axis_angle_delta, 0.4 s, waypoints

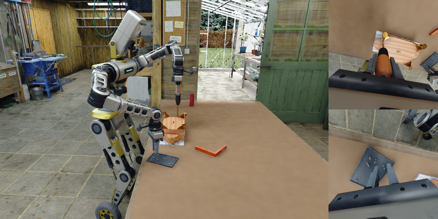R 416 -295 41, 0 1 -100, -68 73 0, 22. L 414 104 260, 0 0 -100, 30 -96 0, 34. Base. Camera 850 -1301 646, -34 88 -32, 93 36 0

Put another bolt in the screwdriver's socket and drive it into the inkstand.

right position: 0.1 0.0 -0.3; rotation: -0.20 0.68 0.71 0.7
left position: 0.1 0.1 -1.0; rotation: -0.83 0.23 -0.51 0.1; gripper: 2.4
base: 0.0 0.0 0.0
